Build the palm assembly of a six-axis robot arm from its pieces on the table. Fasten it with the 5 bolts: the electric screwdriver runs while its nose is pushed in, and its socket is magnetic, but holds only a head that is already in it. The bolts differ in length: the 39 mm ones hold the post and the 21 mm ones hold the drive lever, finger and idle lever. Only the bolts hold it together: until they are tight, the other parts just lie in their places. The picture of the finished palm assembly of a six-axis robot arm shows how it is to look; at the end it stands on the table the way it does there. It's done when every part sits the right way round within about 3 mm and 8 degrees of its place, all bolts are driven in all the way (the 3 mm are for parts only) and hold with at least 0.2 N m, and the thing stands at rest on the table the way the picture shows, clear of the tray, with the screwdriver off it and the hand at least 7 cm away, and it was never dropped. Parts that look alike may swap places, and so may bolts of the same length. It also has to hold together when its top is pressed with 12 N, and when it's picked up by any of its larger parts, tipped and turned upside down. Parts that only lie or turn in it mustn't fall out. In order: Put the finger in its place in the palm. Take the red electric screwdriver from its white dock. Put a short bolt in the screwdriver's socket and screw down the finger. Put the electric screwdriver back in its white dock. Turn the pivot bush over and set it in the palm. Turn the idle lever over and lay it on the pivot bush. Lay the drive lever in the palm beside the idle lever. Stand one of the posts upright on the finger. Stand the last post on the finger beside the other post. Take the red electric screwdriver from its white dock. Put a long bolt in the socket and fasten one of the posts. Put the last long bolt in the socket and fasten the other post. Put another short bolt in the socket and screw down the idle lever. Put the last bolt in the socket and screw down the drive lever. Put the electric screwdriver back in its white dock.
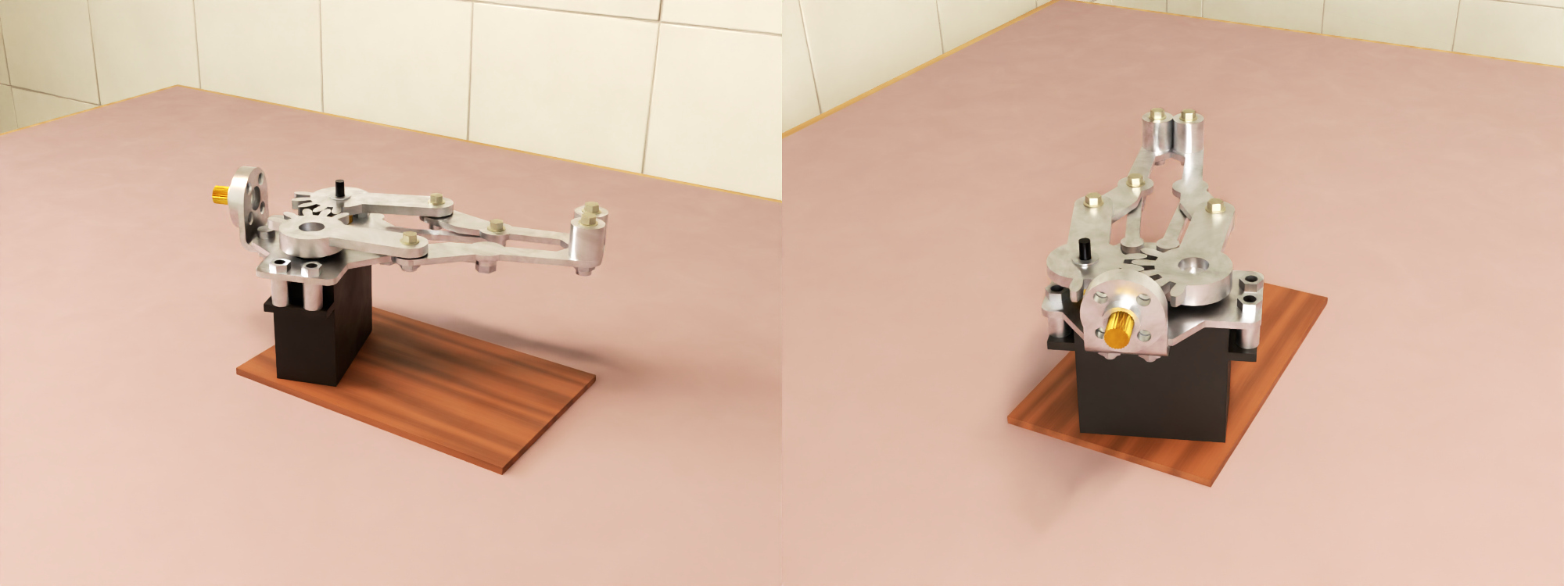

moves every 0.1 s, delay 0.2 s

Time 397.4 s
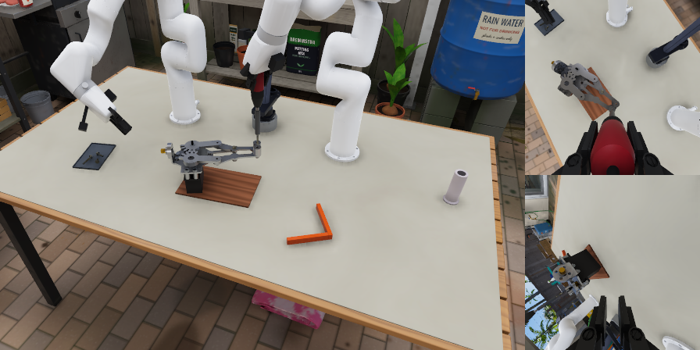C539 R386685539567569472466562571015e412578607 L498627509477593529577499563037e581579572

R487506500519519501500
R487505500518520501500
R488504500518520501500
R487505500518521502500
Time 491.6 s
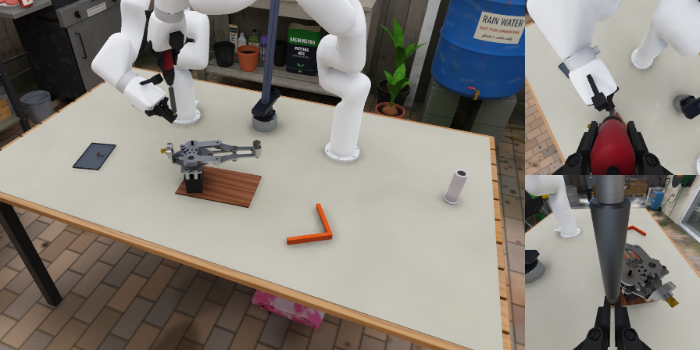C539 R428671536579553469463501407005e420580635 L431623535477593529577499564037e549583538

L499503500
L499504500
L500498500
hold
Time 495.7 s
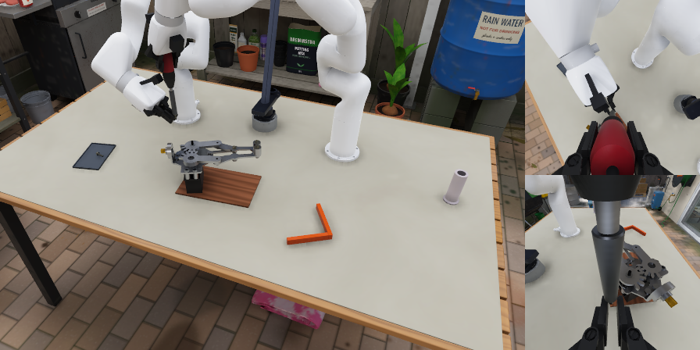C539 R428671536579553469463500407019e420580635 L431625535477593529577499564037e549583538

R483490507 L500495499
R478488509 L500494499
R479488508 L500494500
R486490506 L500496501
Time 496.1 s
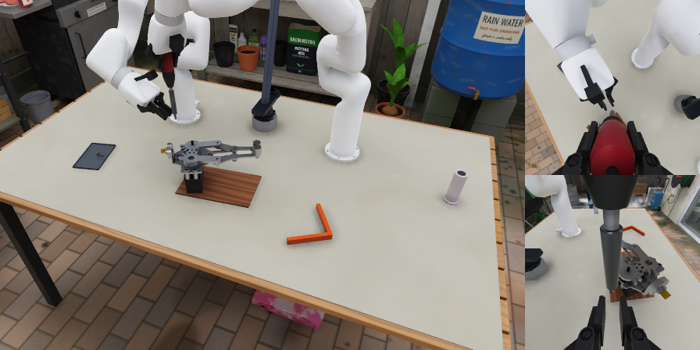C539 R422667539579553469463500407018e421581637 L431624535477593528577500564037e549583538

R494494503 L500496500
R498498501
hold
hold
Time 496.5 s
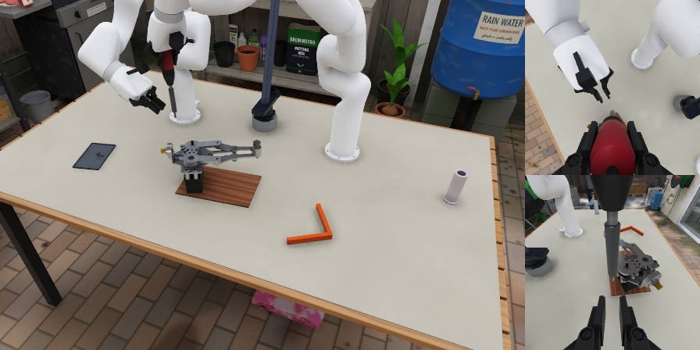C539 R418664541579553469463500407018e422581638 L431623535477593528577500564037e549584538

hold
L500499500
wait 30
R500500500500500500497
R497502500504503499500 L509502497
R492505500510507499507 L521506492
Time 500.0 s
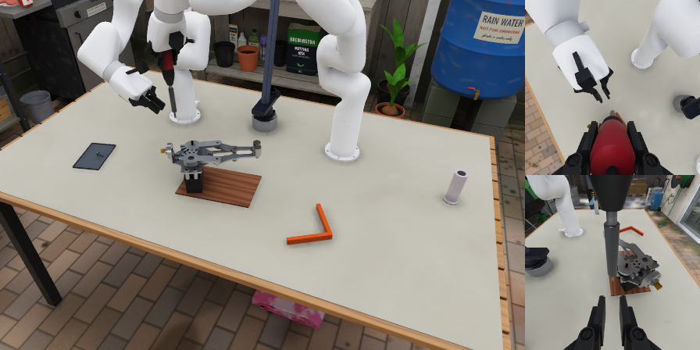C539 R418664540579553469463501407018e422581637 L431623535477593529577500564037e549584538

R487508500515511499500 L534509485
R485510500519514498500 L547512481500501500500
R484511501521515497500 L553512478
R484511501522515498500 L552512479
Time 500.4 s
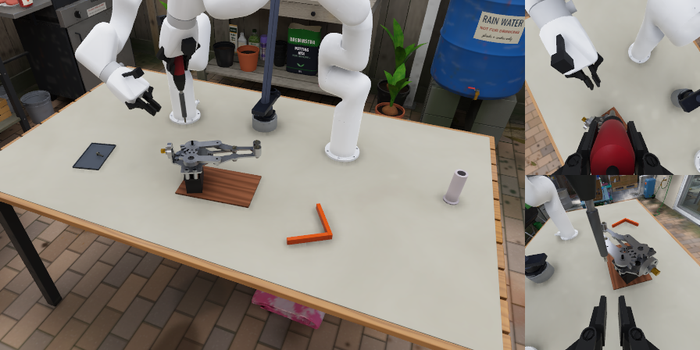C539 R413667540576558469449521416015e422580634 L445627530477593529578500563037e561579546

R484511501522516498500 L545513481
R484511500521517498500 L532513485
R482511500521519499500 L520511491
R482511501521519499500 L508507496
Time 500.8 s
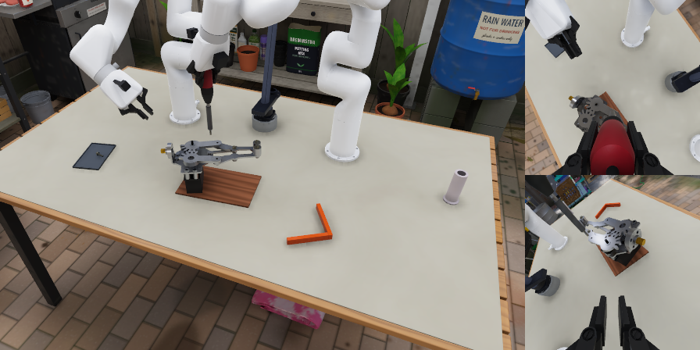C539 R406672541571565471433547442015e422578629 L464633522477593529578500563037e571577557

R482511502520519499500 L500503500
R483512502519519499500
R481511501519520499500
R482510501519519498500 L500499500
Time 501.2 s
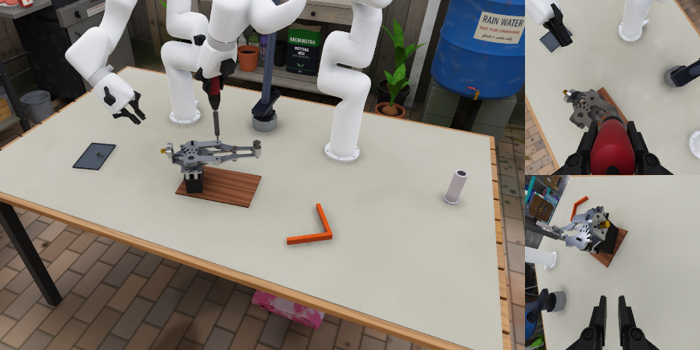C539 R398677541563572472423560480015e422578625 L466636521477593529578500563037e572577558

R482509500518519499500
R484510500517521500500
R484510500516521500500
R484511501517521500500
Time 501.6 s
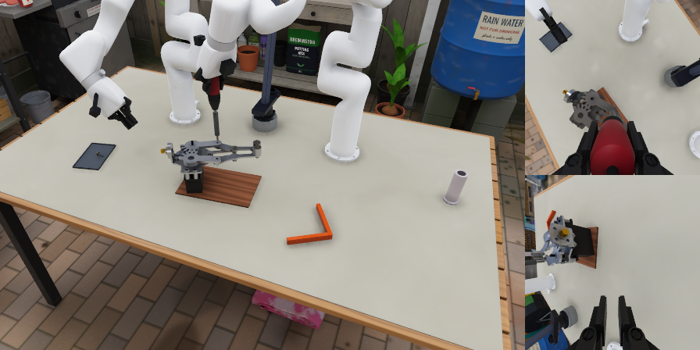C539 R390681541557578475424562521015e420577620 L466636521477593529578500563037e572577558

R483512501517522500500
R482512500517523500500
R482512500516524500500
R482511500514524501500
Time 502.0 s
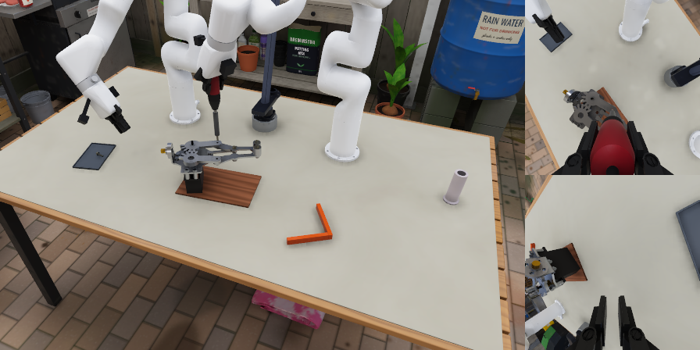C539 R382687542550584478439552560015e418577615 L466636521477593529578500563037e572577558

R482511502514523501500
R484511502513522501500
R483511502513524501500
R484511502513523501500
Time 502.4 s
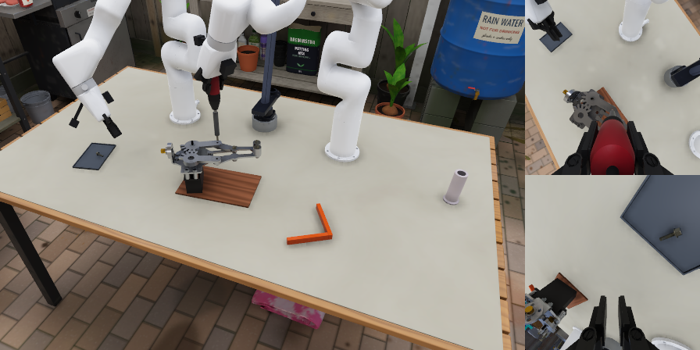C539 R374692542542589481465535587015e416577611 L466636521477593529578500563037e572577558

R484510501512524501500
R484510500511525502500
R482510500510525503500
R482511500511526502500
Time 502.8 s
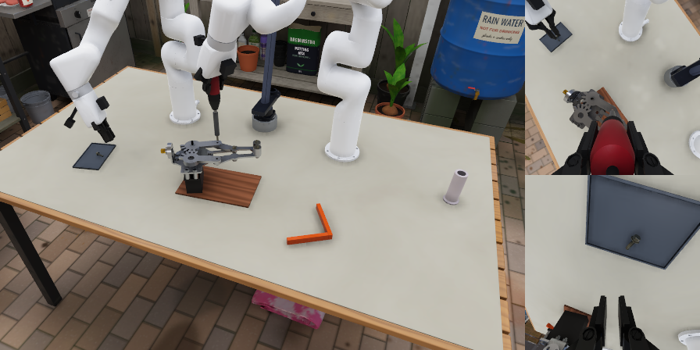C539 R367696542534593483500518598015e414578607 L466636521477593529578500563037e572577558

R482512501511526502500
R485511501509523502500
R488508501506517502500
R493504501504510501500
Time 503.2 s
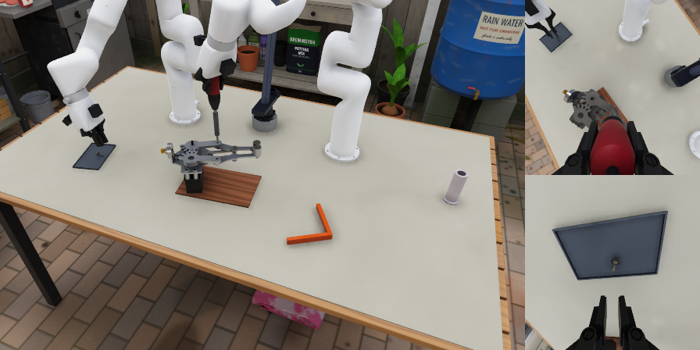C539 R360701543525596487537503593015e410579602 L466636521477593529578500563037e572577558

hold
hold
R500500500500500501500
hold
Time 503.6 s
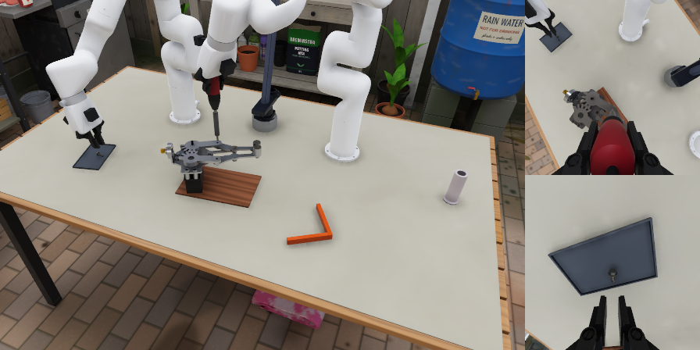C539 R358702543524596488545500589015e410579601 L466636521477593529578500563037e572577558

hold
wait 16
L500500501
L500501501
L500502501
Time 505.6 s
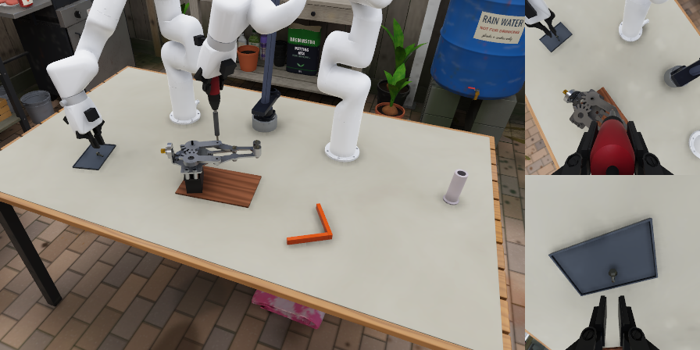C539 R358702543523597488545500589015e410579601 L466636521477593529578500563037e572577558

L500503501
L500504501
L500503501
L500501500
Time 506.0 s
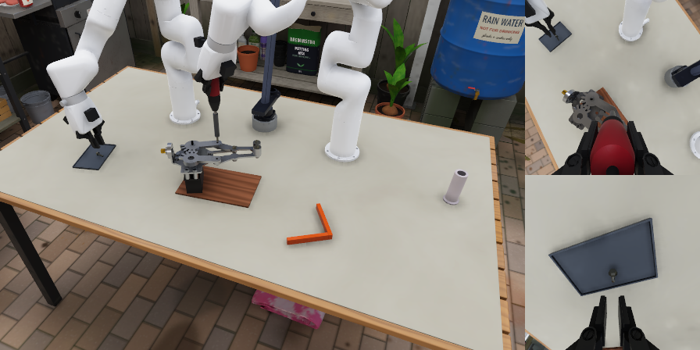C539 R358702543523597488545500589015e410579601 L466638521477593529578500563037e572577558

L500501500
L500502500
L501503501
L500499500
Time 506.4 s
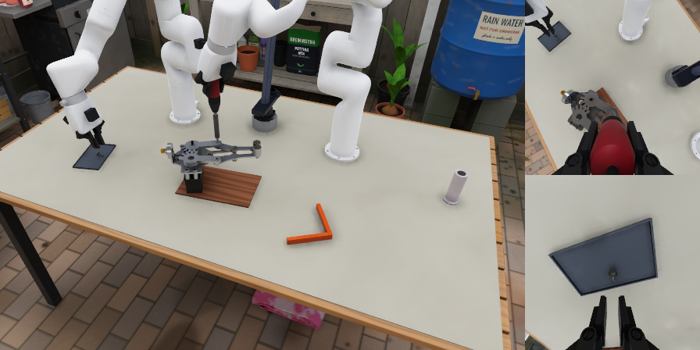C539 R358702543523597488545500589015e410579601 L466638521477593529578500563037e572577558

L501499500
hold
hold
hold
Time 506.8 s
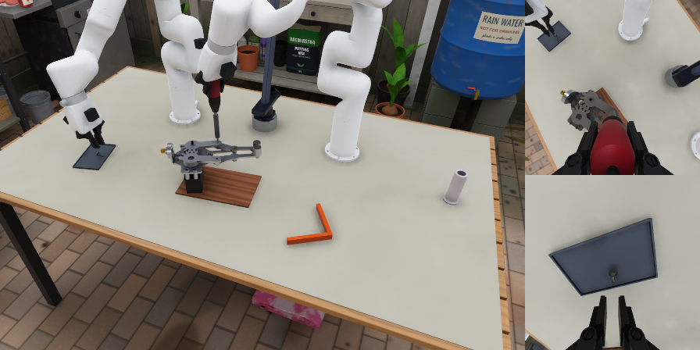C539 R358702543523597488545500589015e410579601 L466638522477593529578500563037e572577559

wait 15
L500499501
L500498501
L500498500
L499497499
hold
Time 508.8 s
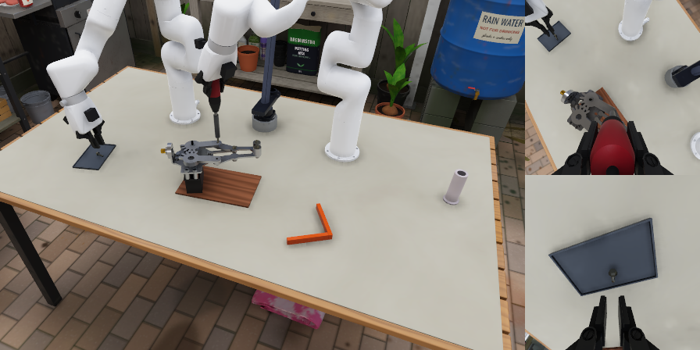C539 R358702543523597488545500589015e410579601 L466638522477593529578500563037e572577559

hold
L500500500
L500501499
L500502499
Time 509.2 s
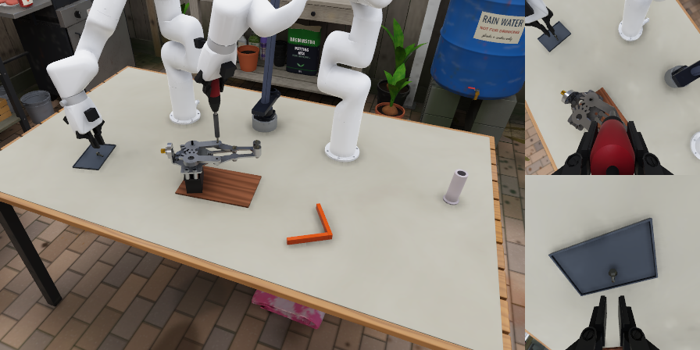C539 R358702543523597488545500589015e410579601 L466638522477593529578500563037e572577558

L499502499
L499503500
L500499500
hold
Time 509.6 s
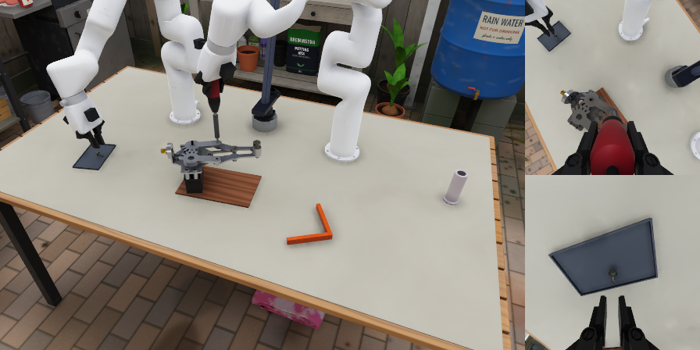C539 R358702543523597488545500589015e410579601 L466638521477593529578499563037e572577558

L500496500
hold
hold
hold
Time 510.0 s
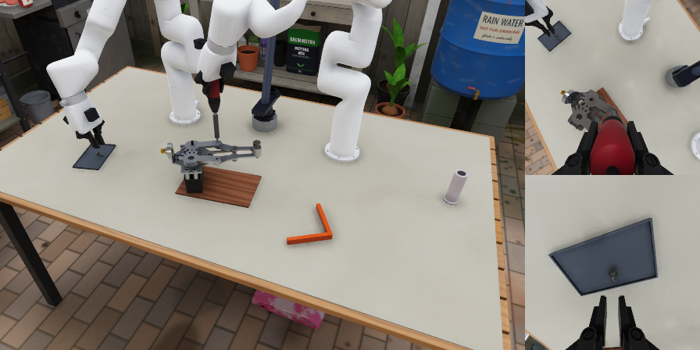C539 R358702543523597488545500589015e410579601 L466638521477593529578500563037e572577558

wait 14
L500498500
L500497500
L500497500
hold
hold
L500501500
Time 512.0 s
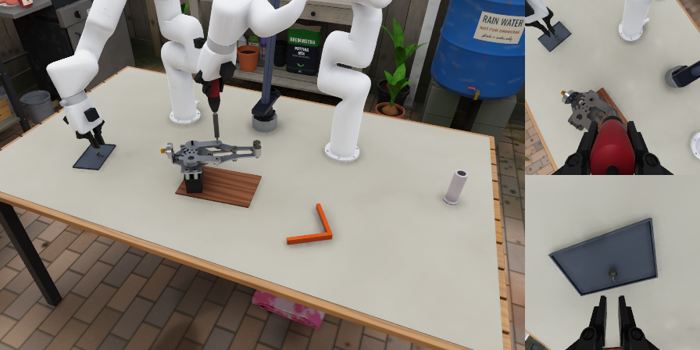C539 R358702543523597488545500589015e410579601 L466638521477593529578500563037e572577558

hold
L501502501
L501502501
L500503500
L500502500
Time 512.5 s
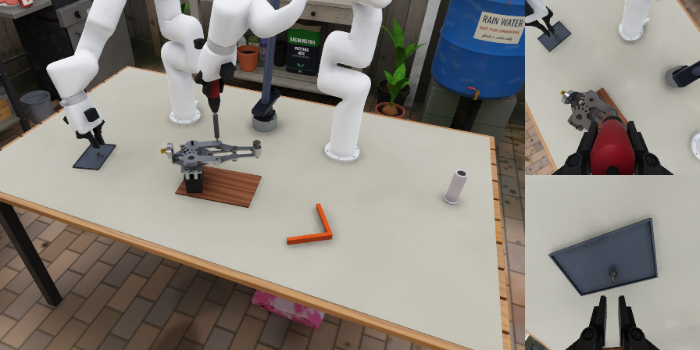C539 R358702543523597488545500589015e410579601 L466639522477593529578500563037e572577559

L500502500
L500501500
L500502499
L500502500
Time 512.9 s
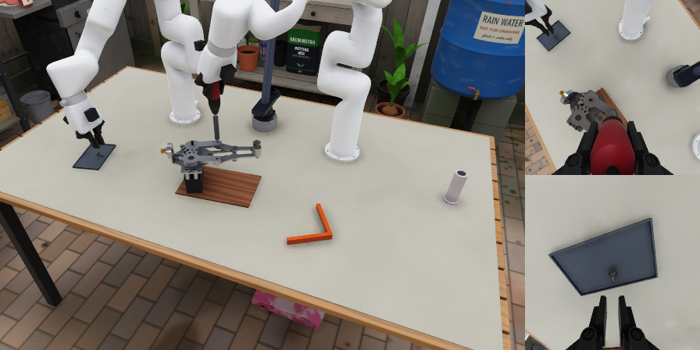C539 R358702543523597488545500589015e410579601 L466640522477593529578500563037e572577558

L501502500
L500501500
L500502499
L500503500
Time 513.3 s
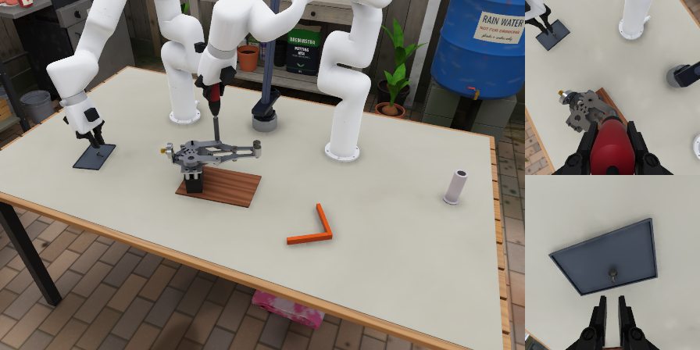C539 R358702543523597488545500589015e410579601 L466641522477593529578500563037e572577558

L501502500
L500499500
hold
hold
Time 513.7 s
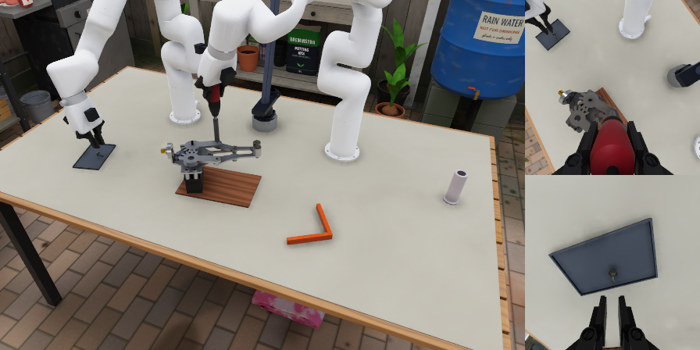C539 R358702543523597488545500589015e410579601 L466642522477593529578500563037e572577558

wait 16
L501500500
L501503500
L501506500
L500507500
L501506501
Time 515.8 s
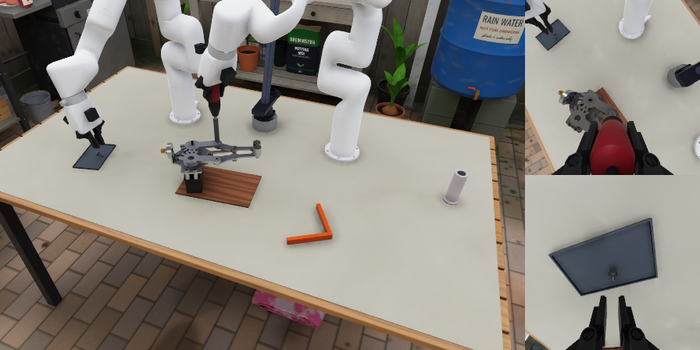C539 R358702543523597488545500589015e410579601 L466642522477593529578500563037e572577558

L501506501
hold
L500506500
hold
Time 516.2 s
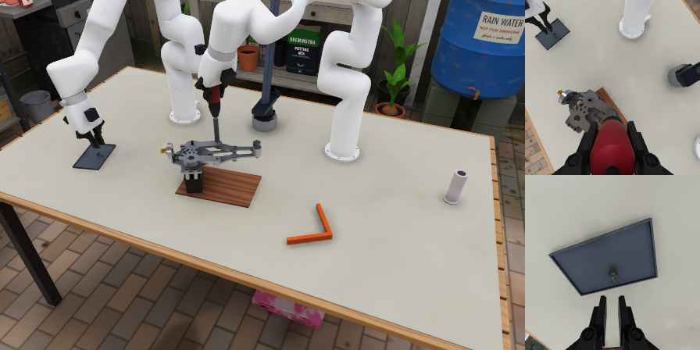C539 R358702543523597488545500589015e410579601 L466643522477593528578500563037e572577558

L501506501
L501506501
hold
hold
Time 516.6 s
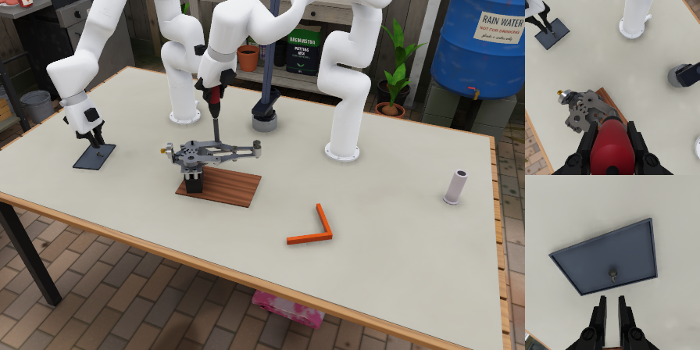C539 R358702543523597488545500589015e410579601 L466643522477593529578500563037e572577558

L501506500
hold
L501506500
L501506501
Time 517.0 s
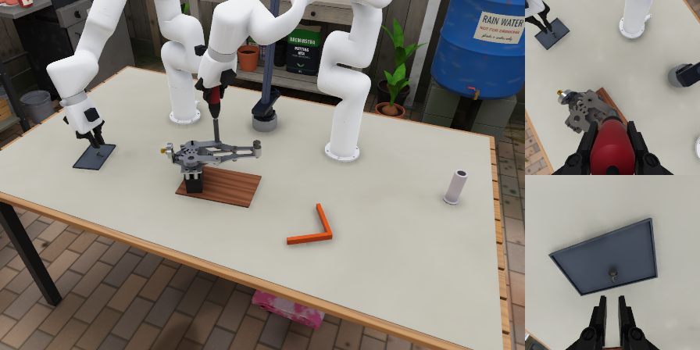C539 R358702543523597488545500589015e410579601 L466643521477593529578500563037e572577558

hold
L501506501
hold
L500507500
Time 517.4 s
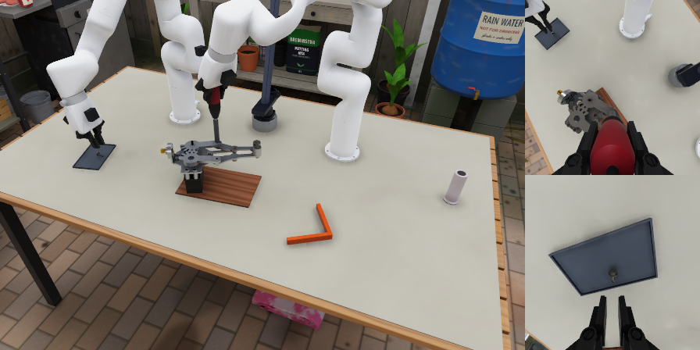C539 R358702543523597488545500589015e410579601 L466644522477593529578500563037e572577558

hold
hold
hold
L501506501
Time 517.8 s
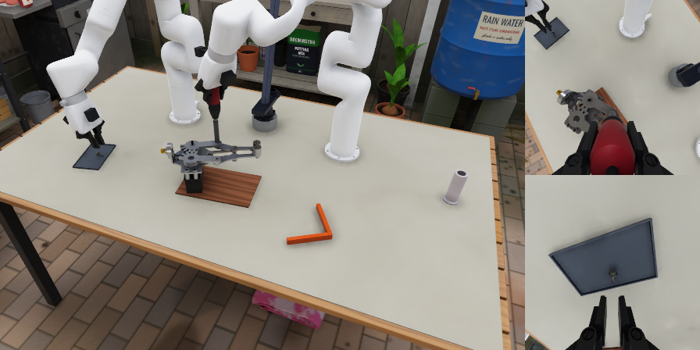C539 R358702543523597488545500589015e410579601 L466644521477593529578500563037e572577558

hold
hold
hold
L501506501
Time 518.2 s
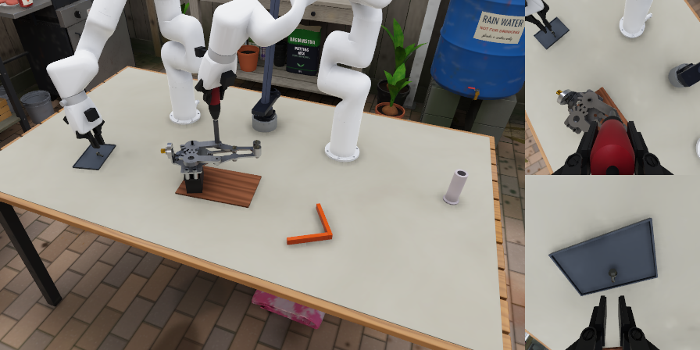C539 R358702543523597488545500589015e410579601 L466644522477593529578500563037e572577558

hold
L501506500
hold
hold
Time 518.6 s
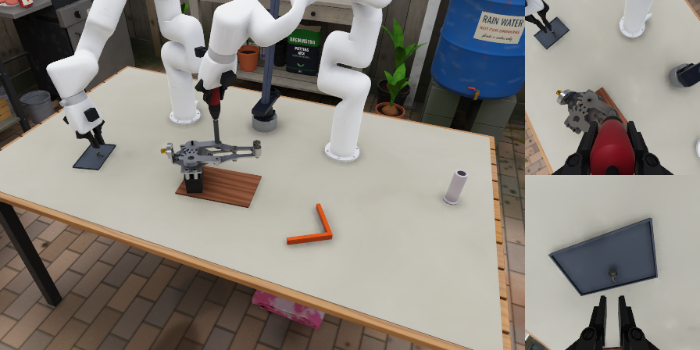C539 R358702543523597488545500589015e410579601 L466644522477593528578500563037e572577558

hold
hold
hold
hold
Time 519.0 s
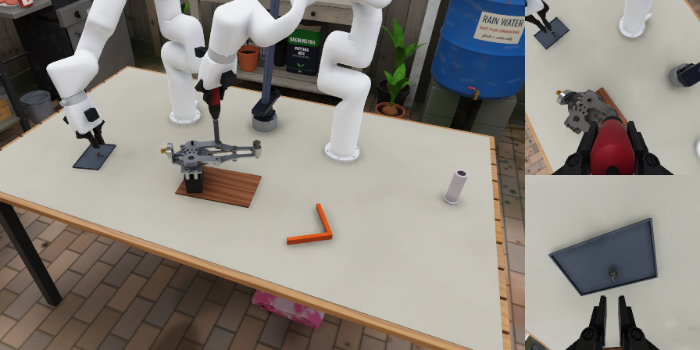C539 R358702543523597488545500589015e410579601 L466644522477593529578500563037e572577558

hold
L501505501
L501503501
L501499501
L501496501
L500493500
L500488500
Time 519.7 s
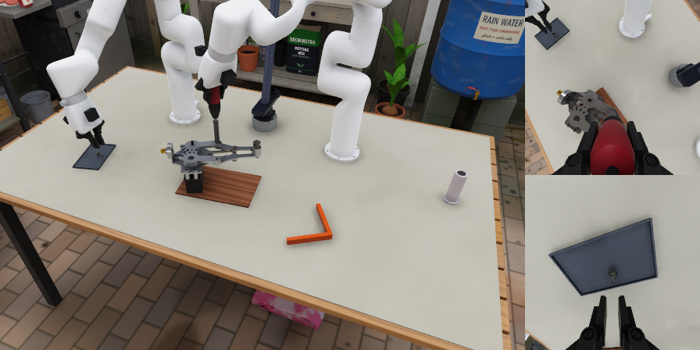C539 R358702543523597488545500589015e410579601 L466643522476593528578501563037e572577559

L500480500
L500477499
L500480499
L500488500
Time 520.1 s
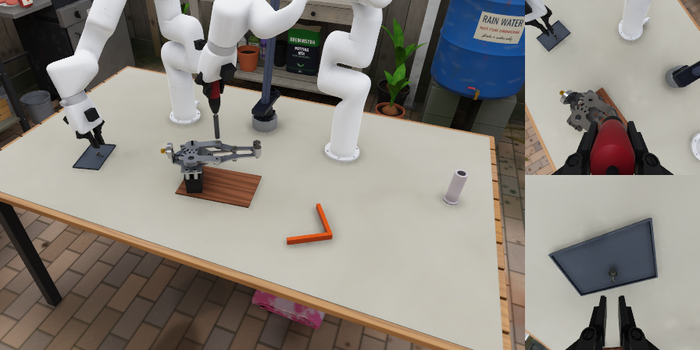C539 R358702543523597488545500589015e410579601 L466636522477593529578500563037e572577558

L500495500
hold
hold
hold
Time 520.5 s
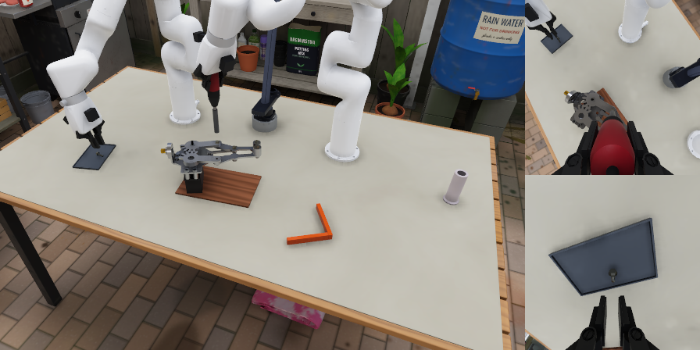C539 R358702543523597488545500589015e410579601 L466634522477593529578500563037e572577558

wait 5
L500499500500500501500
hold
hold
hold
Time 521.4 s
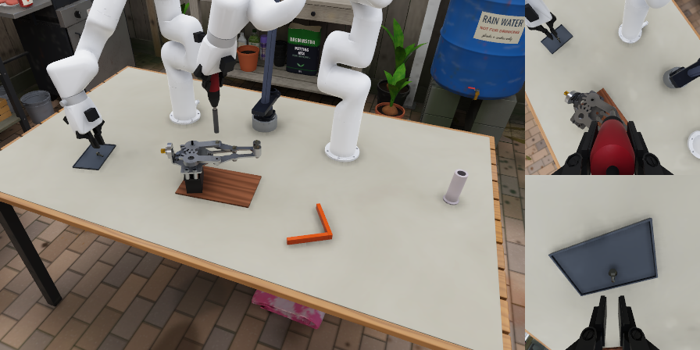C539 R358702543523597488545500589015e410579601 L466634522476593529578500563037e572577559

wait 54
R500501500
R500505500499500498500
R500510500498499496500
R499516501497499495500
R498518501497499495500
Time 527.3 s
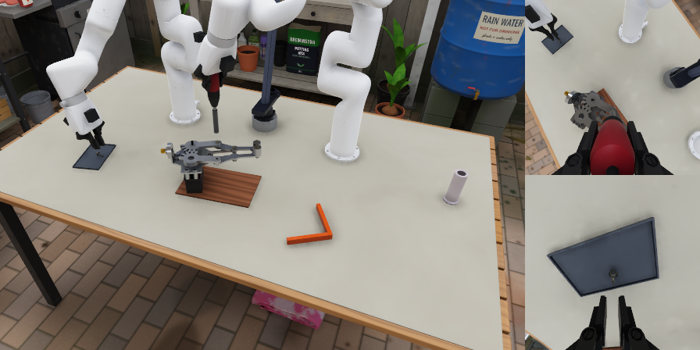C539 R358705543526596487544500590015e408580599 L466634522476593529578500563037e572577559

R499516501
R500511500
R501508501
R501506501
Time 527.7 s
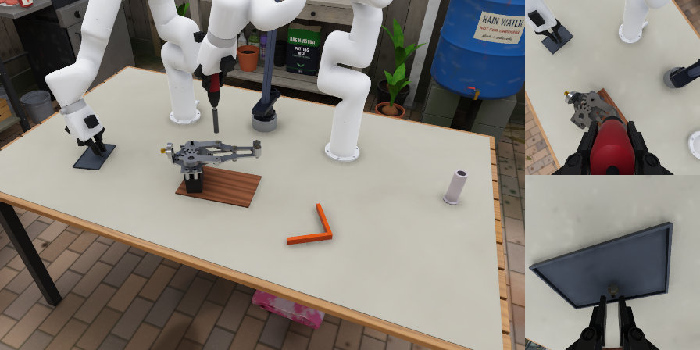C539 R357711543530594485543500590015e404582594 L466634522476593529578500563037e572577559

R501504501
R500502501
R499501500
hold
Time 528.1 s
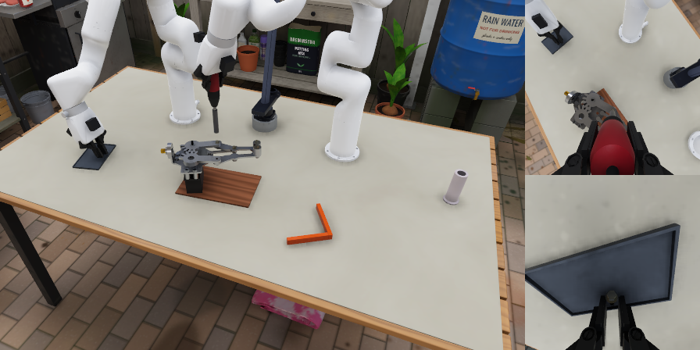C539 R358713544530594485543500590015e403582593 L466634522476593529578500563037e572577559

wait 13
R500500500500500499492
R500500500500500499492
R500500500500500500493
R500500500500500500486
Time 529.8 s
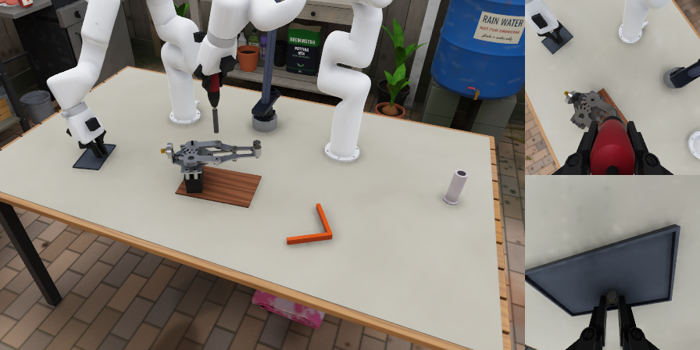C539 R357713544531594485544500590015e403582593 L466634522476593529578500563037e572577559

hold
hold
hold
hold
